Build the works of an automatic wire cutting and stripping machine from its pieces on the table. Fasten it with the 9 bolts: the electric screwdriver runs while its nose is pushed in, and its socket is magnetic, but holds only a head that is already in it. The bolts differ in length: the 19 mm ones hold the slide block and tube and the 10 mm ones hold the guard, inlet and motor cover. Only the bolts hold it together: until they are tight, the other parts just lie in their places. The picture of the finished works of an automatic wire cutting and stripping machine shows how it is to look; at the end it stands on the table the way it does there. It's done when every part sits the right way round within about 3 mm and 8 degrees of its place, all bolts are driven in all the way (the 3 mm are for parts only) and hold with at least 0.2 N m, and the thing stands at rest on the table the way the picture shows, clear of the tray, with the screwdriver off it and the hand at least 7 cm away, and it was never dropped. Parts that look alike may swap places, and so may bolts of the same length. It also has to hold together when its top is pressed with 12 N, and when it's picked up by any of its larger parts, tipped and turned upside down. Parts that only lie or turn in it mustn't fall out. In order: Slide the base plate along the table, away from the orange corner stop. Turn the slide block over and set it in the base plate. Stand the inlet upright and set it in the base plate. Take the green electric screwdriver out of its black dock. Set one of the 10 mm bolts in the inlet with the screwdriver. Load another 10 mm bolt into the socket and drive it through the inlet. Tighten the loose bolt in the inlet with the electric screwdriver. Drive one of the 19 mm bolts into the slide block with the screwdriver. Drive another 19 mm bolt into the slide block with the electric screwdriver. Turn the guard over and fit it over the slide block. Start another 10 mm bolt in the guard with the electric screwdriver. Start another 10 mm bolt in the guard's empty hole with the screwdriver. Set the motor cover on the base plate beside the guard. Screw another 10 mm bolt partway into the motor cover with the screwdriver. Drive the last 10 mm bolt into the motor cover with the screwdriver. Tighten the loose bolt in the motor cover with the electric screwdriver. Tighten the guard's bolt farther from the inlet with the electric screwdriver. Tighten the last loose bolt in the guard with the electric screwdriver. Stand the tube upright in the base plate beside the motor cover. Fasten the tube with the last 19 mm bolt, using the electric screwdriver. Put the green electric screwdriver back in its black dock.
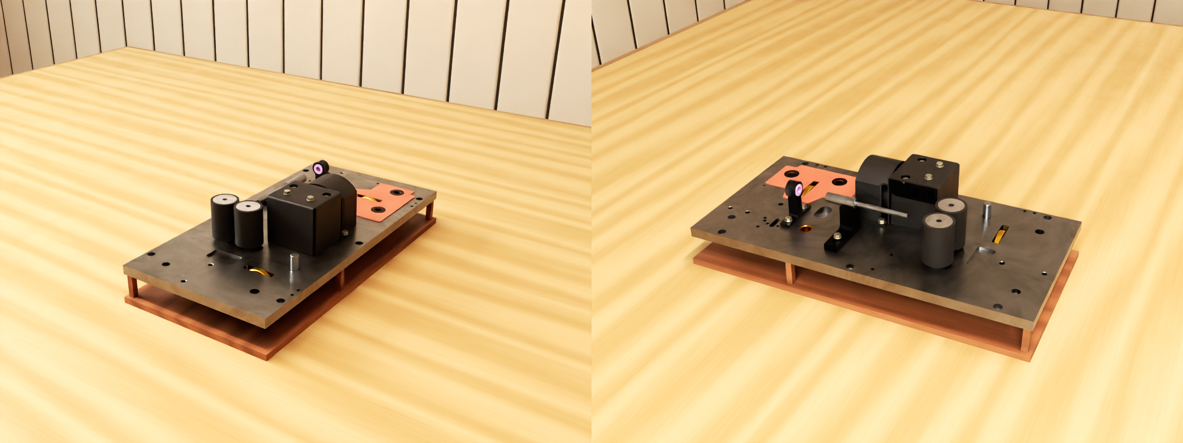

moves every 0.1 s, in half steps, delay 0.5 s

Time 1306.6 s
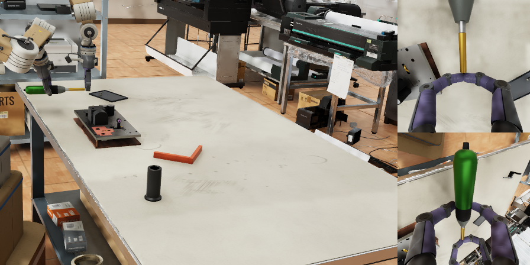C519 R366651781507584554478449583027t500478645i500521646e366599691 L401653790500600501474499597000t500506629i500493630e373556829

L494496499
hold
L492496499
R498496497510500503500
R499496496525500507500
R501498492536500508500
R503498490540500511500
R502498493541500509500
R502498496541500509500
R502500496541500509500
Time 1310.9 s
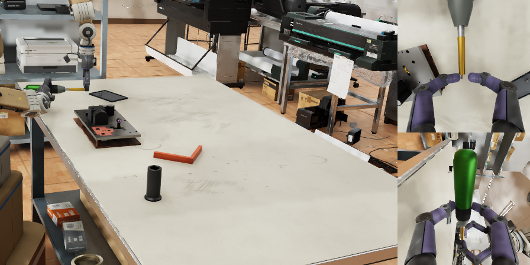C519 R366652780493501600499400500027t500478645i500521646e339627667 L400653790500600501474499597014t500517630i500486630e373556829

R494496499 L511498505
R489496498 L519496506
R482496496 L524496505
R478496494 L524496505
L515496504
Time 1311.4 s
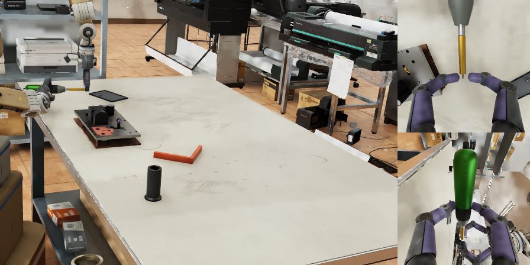C519 R366652780493501600499400500027t500478645i500521646e339627667 L400653790500600501474499597014t500516630i500485631e373556829

R493496498
hold
hold
hold
hold
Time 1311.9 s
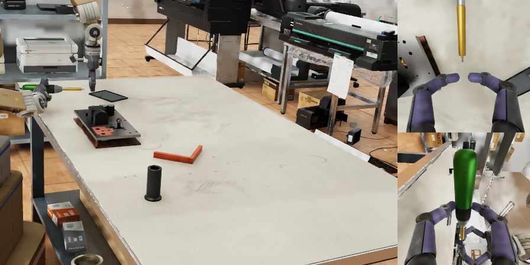C519 R363651779493501600499400501027t500478645i500521646e337628665 L405652792499600501474499597014t500516630i500485631e373556828

hold
hold
hold
hold
hold
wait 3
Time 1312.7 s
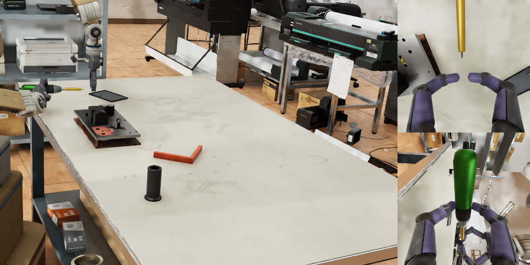C519 R363651779493501600499400500027t500478645i500521646e337628665 L406652792500600501474499597014t500516630i500485631e373556827

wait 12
Lt500501500i500499500
R496490498500502503500 L499496496496494498500t500513501i500487500e500496500
R495480494498504507500e495498486 L502494489492486496500t500516501i500484500
R497460485498510514500 L505490479482474493500
R497442475498516524500 L506490471470460490500
R496420464499522533500 L512484459457446489500
R495412452498526538500 L515484449449438491500
R505408442499528543500 L519482444441432494500t500500499e481548576
R516412441501530546500 L517482445437432499500
R529422444506532545500 L517482445432436505500
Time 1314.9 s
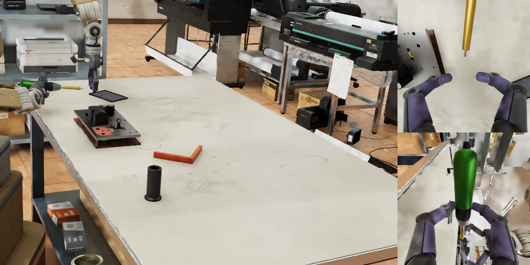C519 R363646777498502600507400502027t500478645i500521646e334628662 L407652788504600492461509592044t500531631i500470631e373556830

R538430443507534544500 L519482444428440510500
R548440443510534545500e501472467 L516484444426446514500
R560446444512534543500 L514486445426450517500
R571454445515534541500 L516486444424456521500
R579462445515536541500 L519488441420462526500e469598491
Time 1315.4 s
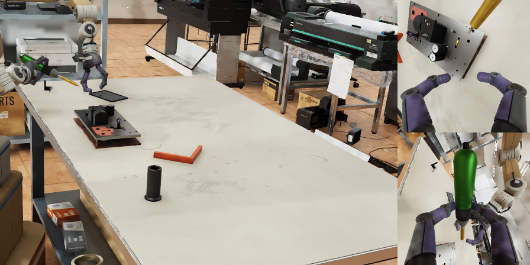C519 R365626763521508597542409498027t500478645i500521646e324628647 L412648774524586455422545544046t500532630i500469631e369566849

R584472449517536540500 L520486446423468527500
R589480452520538537500 L518488450429474525500
R591488458522538536500 L512492462444482518500
R593490464523538535500 L506494474461490511500
R596494472525538534500 L501494484478496507500
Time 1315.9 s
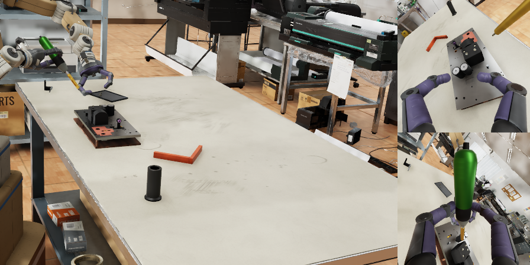C519 R382613748546513588570433474027t500478645i500521646e325621639 L418643759541552425410536476046t500532630i500469631e361588857

R593502479528538532500 L498496494490498503500
R587510486527538527500
R580516494526538526500
R567522500524532522500
R547524503519526516500t500528487
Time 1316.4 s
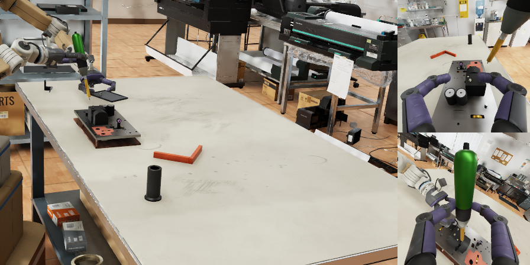C519 R407609737567518572573466440027t500478645i500521646e332618640 L422641748548520415413501451046t500532630i500469631e355606850

R528522502511518509500
R511518502505508504500
R504510502
R500500503500502500500
R498496501e504494499
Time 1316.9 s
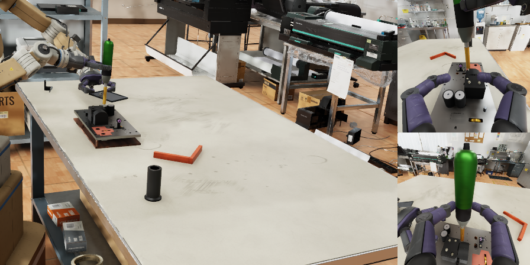C519 R428614734582522553555498416027t500478645i500521646e338623654 L422640748548518414413499451046t500532630i500469631e354608849

hold
hold
hold
hold
hold
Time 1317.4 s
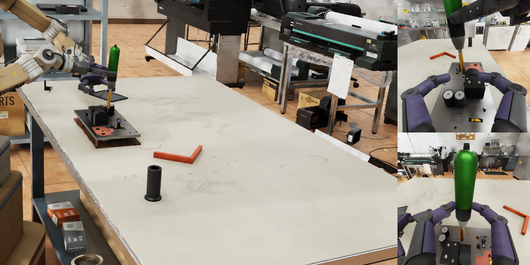C519 R431618734584523549549503413027t500478645i500521646e337626659 L422640748548518414413499451046t500532630i500469631e354608849

hold
hold
hold
hold
hold
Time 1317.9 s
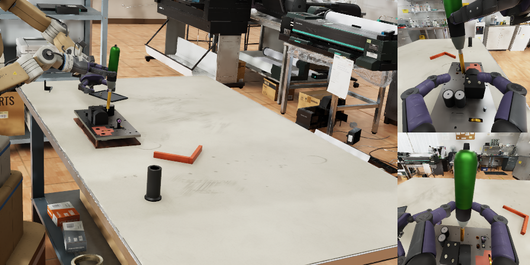C519 R431618734584523549549503413027t500478645i500521646e338625659 L422640748548518414413499451046t500532630i500469631e354608849

hold
hold
R497496500
hold
hold
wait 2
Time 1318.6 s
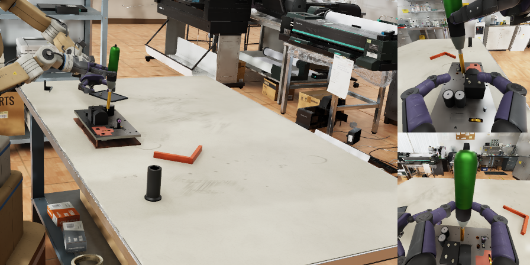C519 R431618734584523549549503413027t500478645i500521646e337625659 L422640748548518414413499451046t500532630i500469631e354608849

hold
hold
hold
hold
hold
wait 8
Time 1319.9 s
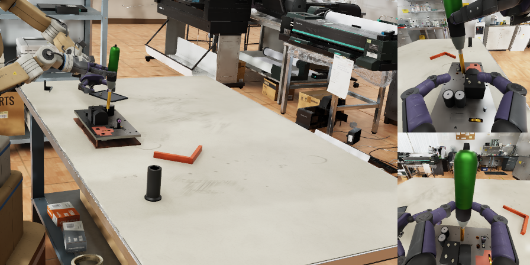C519 R431618734584523549549503413027t500478645i500521646e337625659 L422640748548518414413499451046t500532630i500469631e354608849

hold
hold
hold
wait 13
R497498500
R496502498
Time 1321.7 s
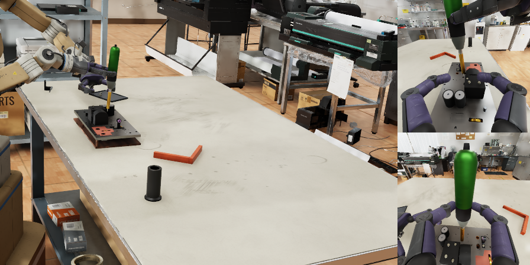C519 R431618734584523549549503413027t500478645i500521646e337625659 L422640748548518414413499451046t500532630i500469631e354608849

R495510496500500497500
R495516496
R493520498500500497500
R493520500502500496500
R493522500
R493520500500500497500
R494514499500500497500
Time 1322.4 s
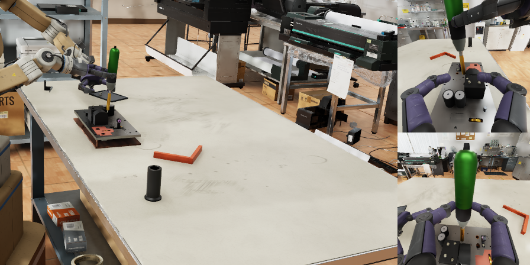C519 R431620734585522549549503413027t500478645i500521646e336626658 L422640748548518414413499451046t500532630i500469631e354608849

R497508500
hold
hold
hold
hold
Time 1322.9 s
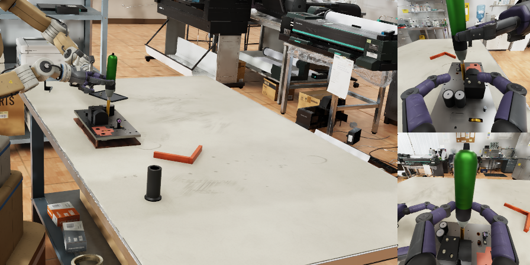C519 R430626734585519549550502413027t500478645i500521646e332628659 L422640748548518414413499451046t500532630i500469631e354608849

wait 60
R496498501
hold
R494500502
R496500501
hold
R497500500
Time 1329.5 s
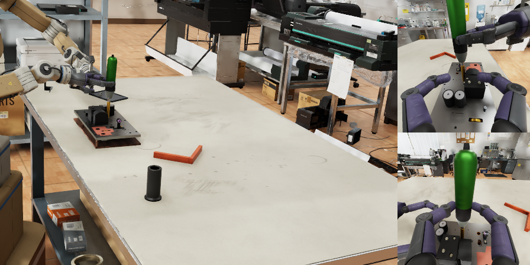C519 R430627734585519549550502413027t500478645i500521646e332629659 L422640748548518414413499451046t500532630i500469631e354608849

hold
R497496500
hold
hold
hold
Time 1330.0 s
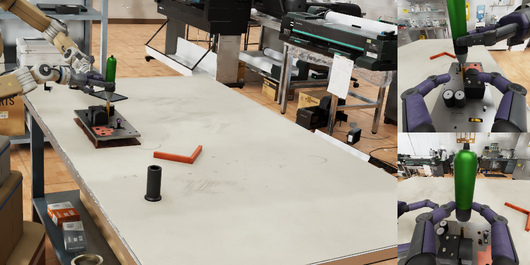C519 R430627734585519549550502413027t500478645i500521646e331629659 L422640748548518414413499451046t500532630i500469631e354608849

hold
hold
hold
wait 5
Ri500460478
hold
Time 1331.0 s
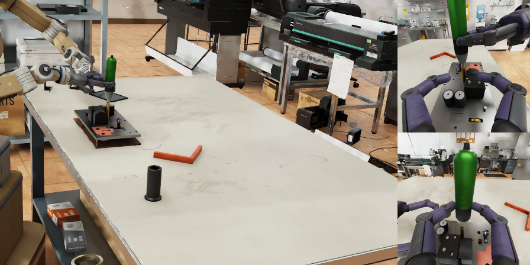C519 R430627734585519549550502413027t500478645i500521646e331629659 L422640748548518414413499451046t500532630i500469631e354608849

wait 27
R497492500
R497490500
R497488500
R497492500
hold
R497498500
hold
R497500500
hold
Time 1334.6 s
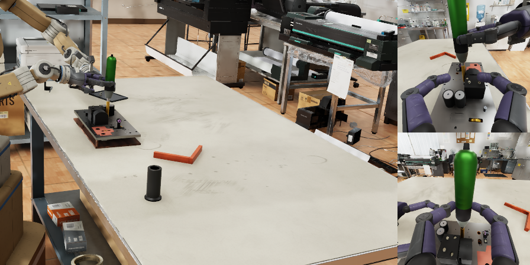C519 R430626734585519549550502413027t500478645i500521646e331629659 L422640748548518414413499451046t500532630i500469631e354608849

R497500500
hold
R497500500
hold
R497500500
